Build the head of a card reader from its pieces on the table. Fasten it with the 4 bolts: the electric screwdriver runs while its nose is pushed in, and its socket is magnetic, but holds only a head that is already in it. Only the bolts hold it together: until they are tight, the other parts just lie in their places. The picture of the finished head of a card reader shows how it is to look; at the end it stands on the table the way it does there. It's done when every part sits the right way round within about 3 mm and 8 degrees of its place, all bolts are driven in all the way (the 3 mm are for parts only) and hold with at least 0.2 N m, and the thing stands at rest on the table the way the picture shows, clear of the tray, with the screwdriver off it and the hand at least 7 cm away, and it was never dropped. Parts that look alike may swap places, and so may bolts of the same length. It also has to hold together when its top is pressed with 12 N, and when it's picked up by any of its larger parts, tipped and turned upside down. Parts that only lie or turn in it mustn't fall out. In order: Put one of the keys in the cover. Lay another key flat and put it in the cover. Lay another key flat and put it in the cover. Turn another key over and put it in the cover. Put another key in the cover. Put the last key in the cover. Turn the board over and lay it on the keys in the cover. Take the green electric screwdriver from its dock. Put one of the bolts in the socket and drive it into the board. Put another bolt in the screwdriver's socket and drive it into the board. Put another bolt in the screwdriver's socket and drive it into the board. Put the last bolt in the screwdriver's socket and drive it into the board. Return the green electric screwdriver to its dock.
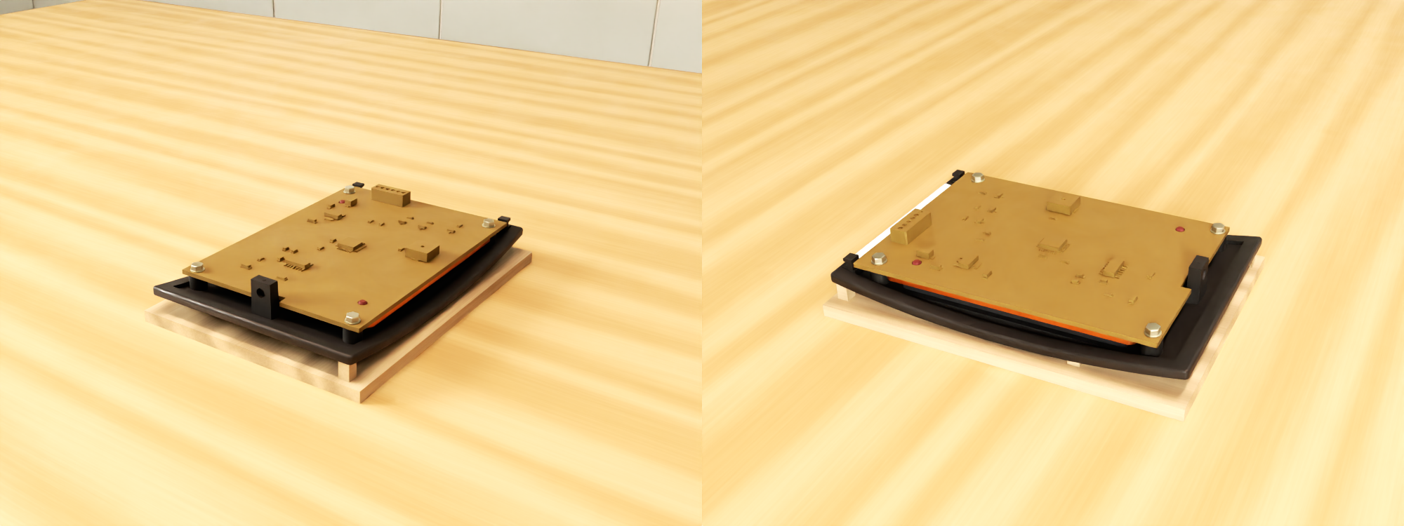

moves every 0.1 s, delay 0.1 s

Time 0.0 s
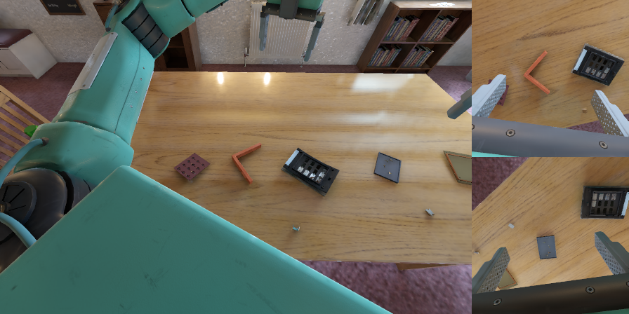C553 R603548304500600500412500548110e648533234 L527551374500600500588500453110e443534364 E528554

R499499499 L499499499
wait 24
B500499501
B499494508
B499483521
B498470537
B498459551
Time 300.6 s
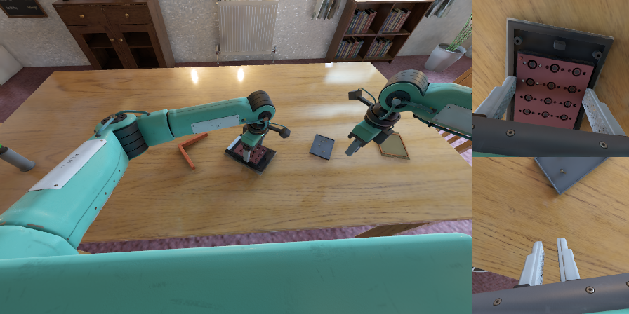C553 R587609337500600500582500557018e653549272 L513633356498600503442502418086e425580327 E497554

L499500499499501501500
hold
L500500499499500500500
hold
hold
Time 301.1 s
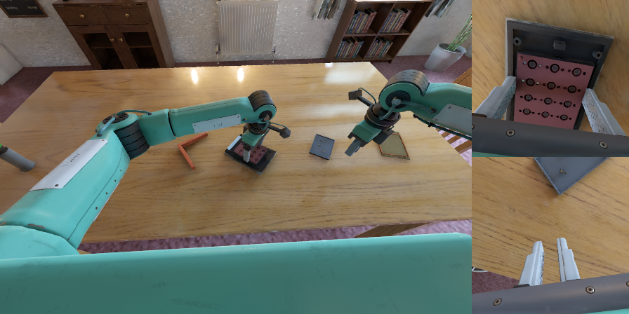C553 R587609337500600500582500557018e653549272 L513634356497600502442500419086e425580327 E497554

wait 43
L499499499500500500514
L499499499500500500510
hold
hold
hold
hold
hold
hold
hold
hold
hold
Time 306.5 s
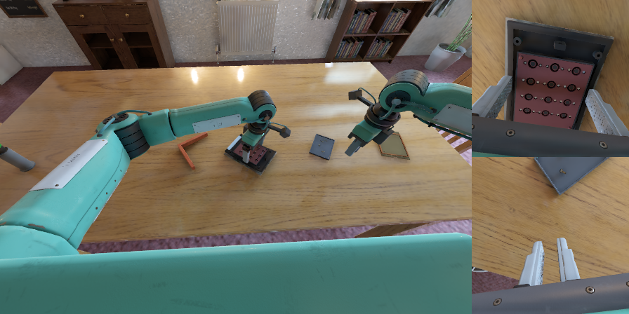C553 R587609337500600500582500557018e653549272 L513634356497600501442500418096e425580327 E497554

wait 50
R499497499 L500497499
R500494499 L499494499
R501489499500500500504 L498488499
R502484500 L497482498500501500500
R504482502500502500519 L494475497500503500500
R507482504500503500500 L489469495500506500500
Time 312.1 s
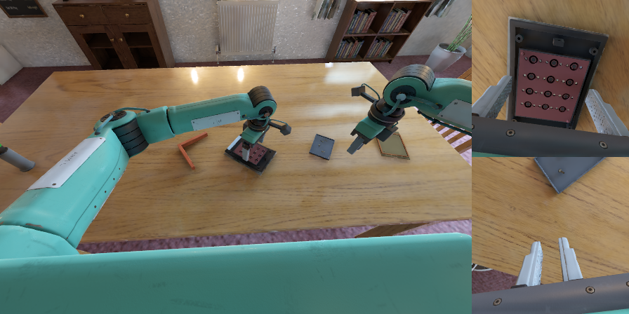C553 R588605337500600500582500557022e653548271 L512629356497600501442500419096e425578328 E497554

R512484506500504500524 L482465492500510499500e482488501
R517487508500505500500 L475464491500515499500
R521490509500506499528 L467466489500518500500
R521493509500506499500 L463470486500520500500e462471498
R522494510500507500522 L460476484499520500500
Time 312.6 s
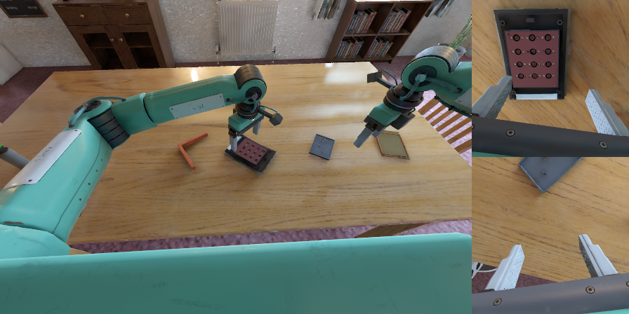C553 R597598342500600500587500550086e654548269 L500611351499600502423500436096e409567328 E497554

R525493511500507500500 L457483484499520500500
R531494514501509499506 L454490484499520500500
R536496516501510499500e501497498 L452496483499520500500
R542498519500512500500 L451499480499521500500
R546500521500513500500 L453500479499521500500
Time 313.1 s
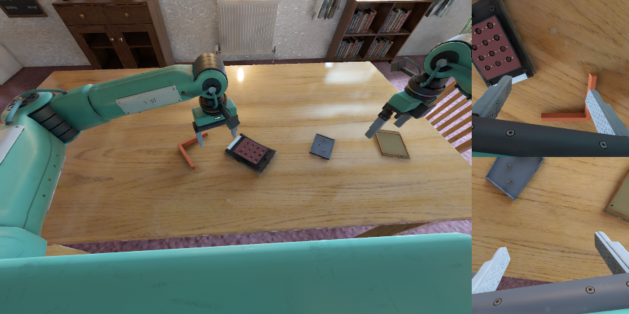C553 R613596350500600500594500535110e655548267 L477605343500600502405501468096e385563319 E497554

R548502522501514499500 L453501480499520500500
R546503521501513499500 L453502483499520500500
R541509519500513499500 L453504483499520500500
R537518517500513499500 L454506483499519500500
R533528515501514499500 L457506484499518500500
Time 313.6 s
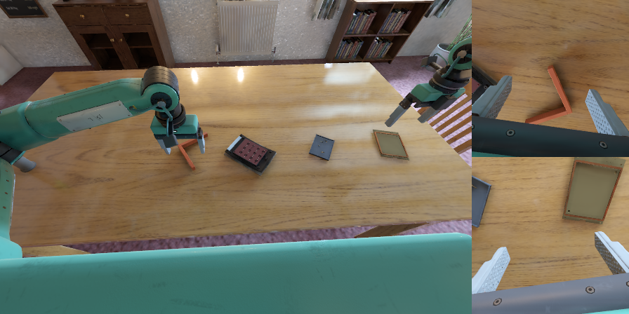C553 R637600361499600499599501511110e654549270 L453607334501600501400501505096e363563301 E497554

R529536513501514499500e496503511 L464506486499515500500
R526540512501513499500 L473505489499511501500
R523542511500511499500 L482504494500507501500
R518538510500509499500 L490502497500504500500
R512530509501507499500
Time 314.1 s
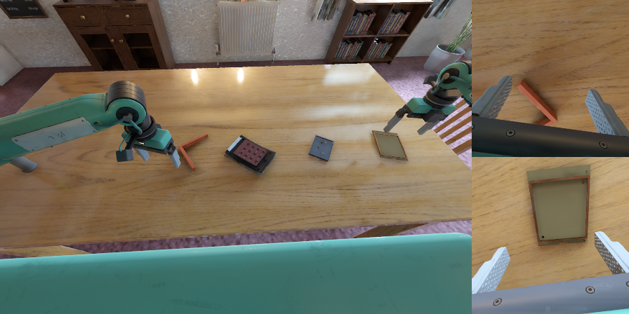C553 R652621368500600499599500489110e652554277 L438611329500600500404500526096e353564290 E497554

R507521505501505499500
R501512501
R499506500
hold
hold
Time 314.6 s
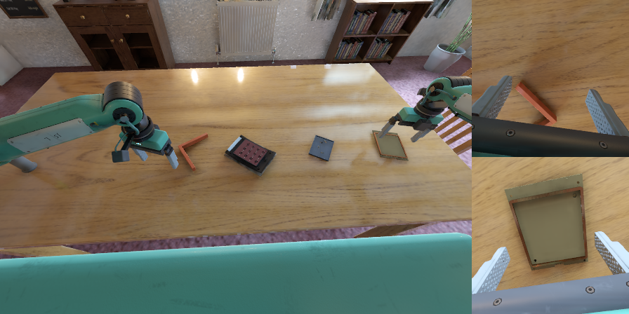C553 R655630370500600500598500483110e650556279 L438611328501600500404501527096e353564290 E497554

hold
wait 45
R499500500
R500501502501500500500
R501503506502500501500
R502505510502500501500
